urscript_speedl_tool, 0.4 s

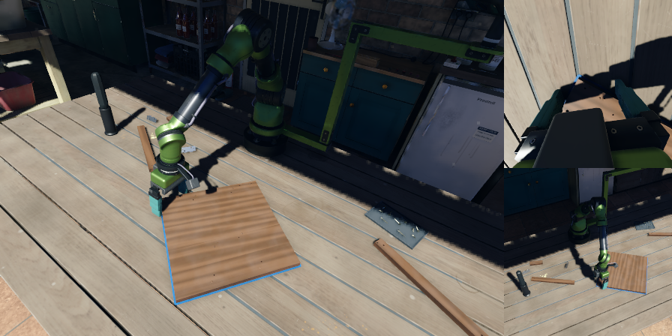R -187 578 558, -11 99 3, 50 3 87, 94. Camera 593, 5 62 78, 100 -8 0

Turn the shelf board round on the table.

speedl(in_tool([-0.011, 0.079, -0.004, -0.05, 0.00, 0.46]), a=5)
rq_move(0)
